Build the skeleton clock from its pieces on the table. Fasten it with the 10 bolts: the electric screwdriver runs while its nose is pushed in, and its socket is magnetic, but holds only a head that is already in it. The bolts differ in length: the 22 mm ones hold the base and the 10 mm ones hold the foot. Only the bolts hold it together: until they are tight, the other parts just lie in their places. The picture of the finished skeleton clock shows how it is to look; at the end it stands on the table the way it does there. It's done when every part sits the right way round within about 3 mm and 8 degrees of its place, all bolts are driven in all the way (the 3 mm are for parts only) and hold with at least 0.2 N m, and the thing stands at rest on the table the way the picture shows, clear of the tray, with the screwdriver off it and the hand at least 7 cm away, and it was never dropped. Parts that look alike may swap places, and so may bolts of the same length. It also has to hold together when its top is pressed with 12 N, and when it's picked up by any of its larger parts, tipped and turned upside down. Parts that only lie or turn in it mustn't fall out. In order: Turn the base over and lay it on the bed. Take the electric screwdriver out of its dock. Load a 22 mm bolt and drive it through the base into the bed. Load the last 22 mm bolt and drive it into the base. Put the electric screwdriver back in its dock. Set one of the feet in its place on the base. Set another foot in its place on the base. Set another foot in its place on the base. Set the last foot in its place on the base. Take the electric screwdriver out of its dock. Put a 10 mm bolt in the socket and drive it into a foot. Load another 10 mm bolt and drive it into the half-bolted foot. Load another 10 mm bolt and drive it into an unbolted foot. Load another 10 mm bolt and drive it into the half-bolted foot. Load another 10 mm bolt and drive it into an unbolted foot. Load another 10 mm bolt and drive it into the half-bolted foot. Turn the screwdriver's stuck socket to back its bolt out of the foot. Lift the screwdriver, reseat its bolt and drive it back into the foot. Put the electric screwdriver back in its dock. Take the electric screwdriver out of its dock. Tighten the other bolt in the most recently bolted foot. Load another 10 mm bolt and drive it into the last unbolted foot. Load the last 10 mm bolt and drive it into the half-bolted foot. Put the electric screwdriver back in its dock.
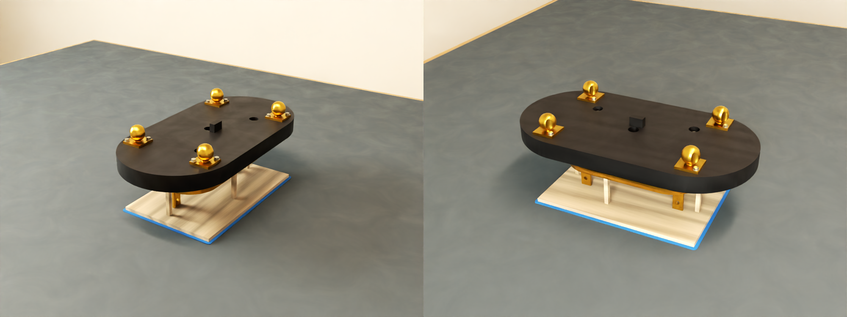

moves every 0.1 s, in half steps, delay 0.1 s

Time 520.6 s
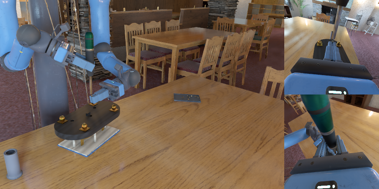C523 R459564478587547515516501401031e364574525 L456597478436514424423500564002e451574589

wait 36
R500502502
R501504504
R501504504
R500502502
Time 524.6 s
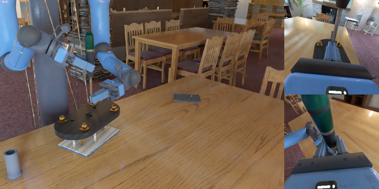C523 R459565479587547515516501401031e364574526 L456597478436514424423500564002e451574589

R500502502
R500502502
R500502500
R498502500
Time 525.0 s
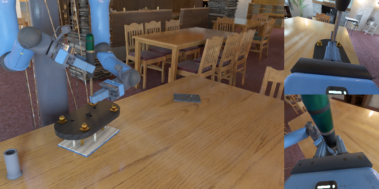C523 R459566479587547515516501401031e364574526 L456597478436514424423500564002e451574589

hold
L500498500500500502500
hold
hold
